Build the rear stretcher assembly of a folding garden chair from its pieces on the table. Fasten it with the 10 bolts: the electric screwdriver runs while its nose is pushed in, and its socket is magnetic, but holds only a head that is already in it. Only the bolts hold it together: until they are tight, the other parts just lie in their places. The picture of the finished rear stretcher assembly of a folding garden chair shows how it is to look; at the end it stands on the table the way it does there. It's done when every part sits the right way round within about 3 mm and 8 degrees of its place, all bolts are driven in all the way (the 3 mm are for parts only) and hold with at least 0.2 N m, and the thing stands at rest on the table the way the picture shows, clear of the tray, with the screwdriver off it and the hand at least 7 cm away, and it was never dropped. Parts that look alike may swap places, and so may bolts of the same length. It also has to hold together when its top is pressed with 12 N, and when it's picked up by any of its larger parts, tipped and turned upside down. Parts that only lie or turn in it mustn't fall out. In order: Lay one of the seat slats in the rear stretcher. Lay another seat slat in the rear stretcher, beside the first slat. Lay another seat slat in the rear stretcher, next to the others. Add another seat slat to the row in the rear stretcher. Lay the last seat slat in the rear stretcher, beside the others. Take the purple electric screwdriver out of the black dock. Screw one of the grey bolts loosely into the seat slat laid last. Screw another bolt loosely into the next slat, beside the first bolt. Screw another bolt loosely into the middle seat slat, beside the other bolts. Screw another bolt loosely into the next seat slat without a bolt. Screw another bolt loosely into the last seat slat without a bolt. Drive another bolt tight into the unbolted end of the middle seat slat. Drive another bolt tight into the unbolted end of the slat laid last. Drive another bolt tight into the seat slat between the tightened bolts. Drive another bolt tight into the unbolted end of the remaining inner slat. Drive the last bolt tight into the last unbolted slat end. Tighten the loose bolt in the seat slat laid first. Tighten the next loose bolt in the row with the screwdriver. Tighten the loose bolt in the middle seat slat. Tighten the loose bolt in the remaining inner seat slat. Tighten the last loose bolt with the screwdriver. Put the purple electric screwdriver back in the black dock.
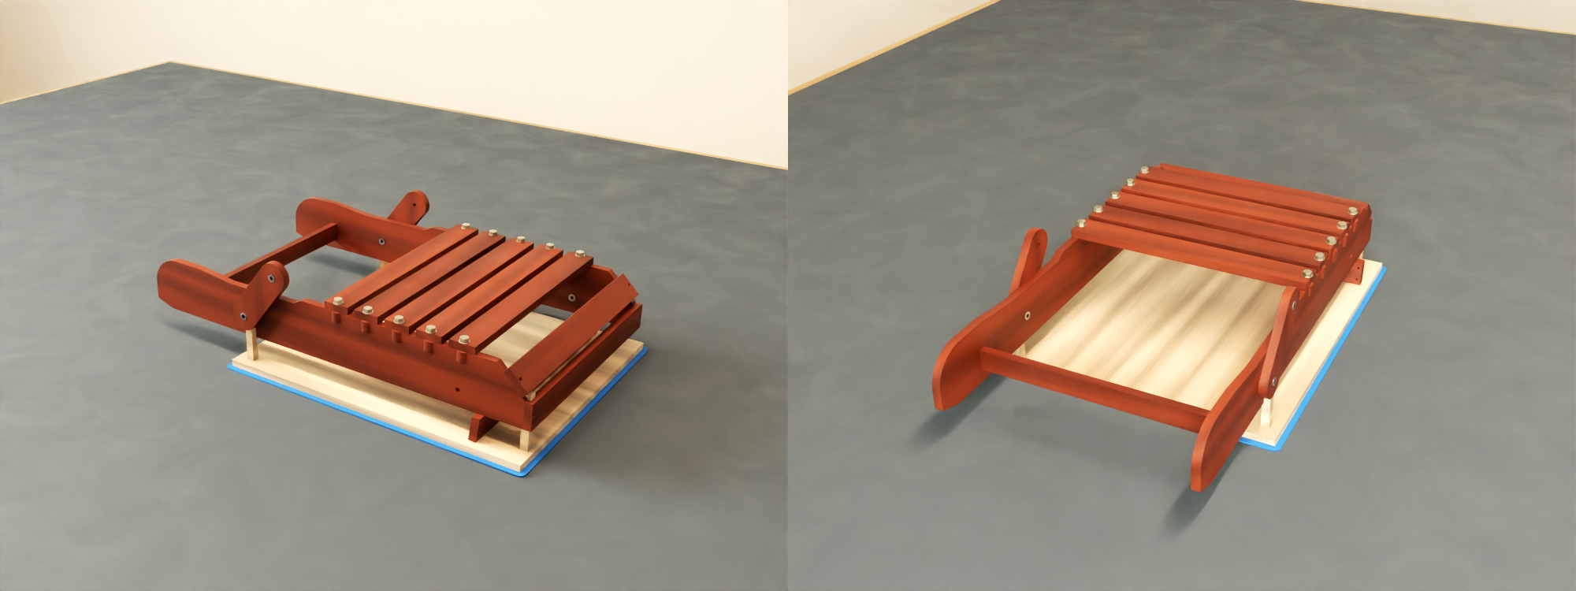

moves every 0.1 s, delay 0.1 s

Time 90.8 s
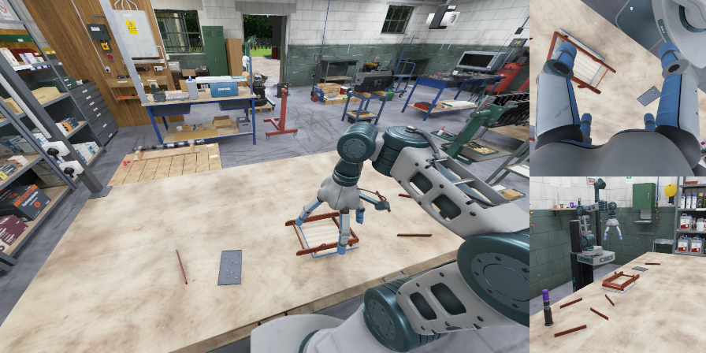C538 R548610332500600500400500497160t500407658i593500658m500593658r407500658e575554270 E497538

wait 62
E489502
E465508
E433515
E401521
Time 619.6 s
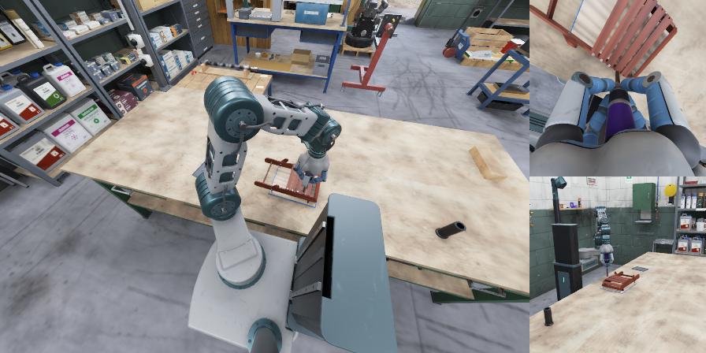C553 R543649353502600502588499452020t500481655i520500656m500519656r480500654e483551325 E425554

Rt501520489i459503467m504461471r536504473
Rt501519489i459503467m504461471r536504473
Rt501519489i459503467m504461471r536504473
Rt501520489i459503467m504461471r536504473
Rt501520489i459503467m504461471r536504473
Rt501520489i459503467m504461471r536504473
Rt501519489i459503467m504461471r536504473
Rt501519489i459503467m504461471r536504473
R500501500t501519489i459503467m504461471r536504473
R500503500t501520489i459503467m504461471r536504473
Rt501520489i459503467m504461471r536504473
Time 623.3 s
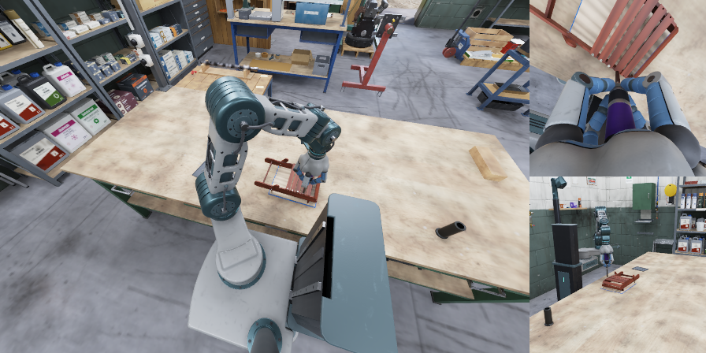C553 R543650352502600502588500452020t500480656i520500656m500519656r480500655e484551325 E425554

R500502499t501520489i459503467m504461471r536504473
Rt501520489i459503468m504461471r536504474
R500500500t501520489i459503468m504461471r536504473
Rt501520489i459503468m504461471r536504473
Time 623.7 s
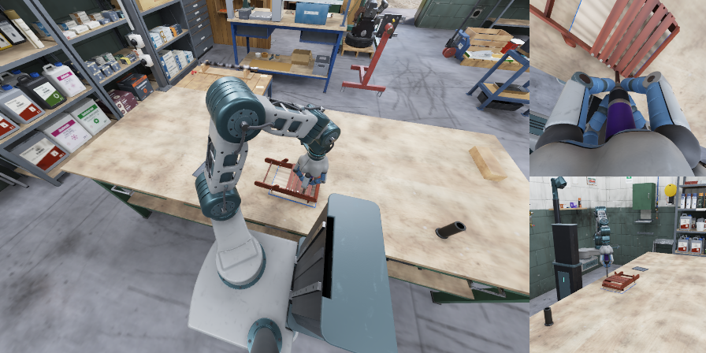C553 R543651352502600502588500452020t500480656i520500656m500519656r480500654e484551325 E425554

Rt501520489i459503468m504461471r536504473
Rt501520489i459503468m504461471r536504474
Rt501520489i459503468m504461471r536504474
Rt501520489i459503468m504461471r536504474
Rt501520489i459503468m504461471r536504473
R499500501t501520489i459503468m504461471r536504473
R498499501t501520489i459503468m504461471r536504474
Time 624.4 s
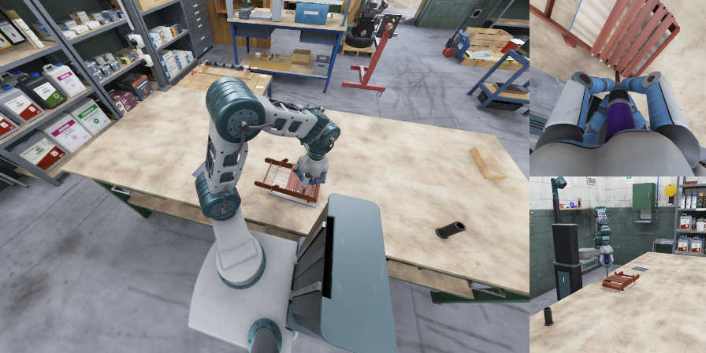C553 R543651352502600502588500452020t500480656i520500656m500519656r480500654e484551325 E425554

R499499502t501520489i459503468m504461471r536504474
Rt501520489i459503468m504461471r536504474
R500499501t501520489i459503468m504461471r536504474
R499499500t501520489i459503468m504461471r536504474
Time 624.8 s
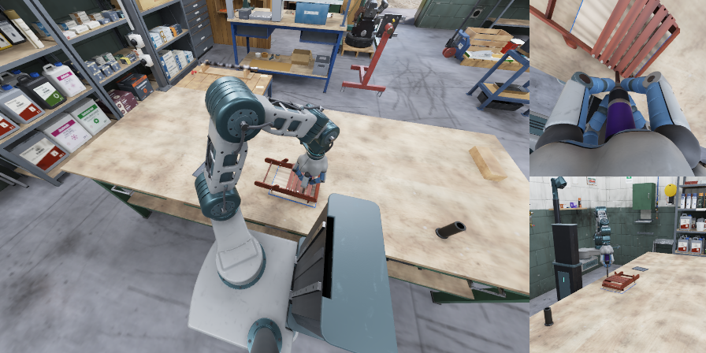C553 R543651353502600502588499452020t500480656i520500656m500519656r480500655e484551325 E425554

R498499499t501520489i459503468m504461471r536504474
R499499498t501520489i459503468m504461471r536504474
R500499498t501520489i459503468m504461471r536504474
R501500498t501520489i459503468m504461471r536504474
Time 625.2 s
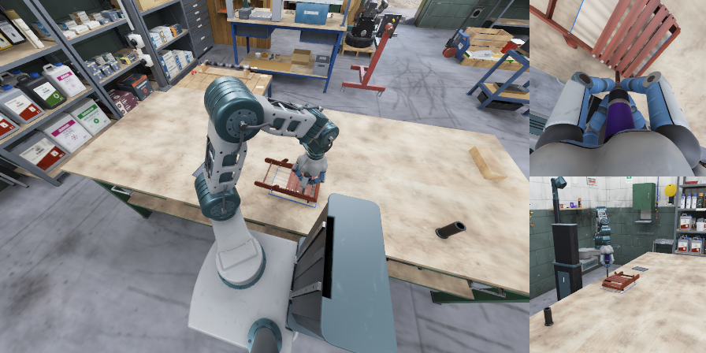C553 R542651353502600502588499452020t500480656i520500656m500519656r480500655e483551325 E425554

R502500499t501520489i459503468m504461471r536504474
R502499501t501520489i459503468m504461471r536504474
R501499502t501520489i459503468m504461471r536504474
R499499502t501520489i459503468m504461471r536504474
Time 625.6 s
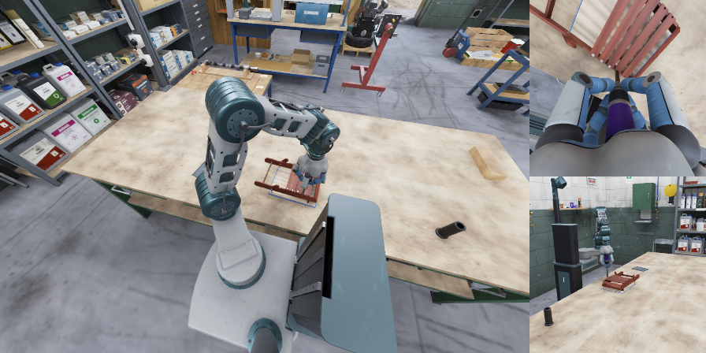C553 R543651352502600502588500452020t500480656i520500656m500519656r480500655e484551325 E425554

Rt501520489i459503468m504461471r536504474
R499500500t501520489i459503468m504461471r536504474
Rt501520489i459503468m504461471r536504474
R500500499t501520489i459503468m504461471r536504474
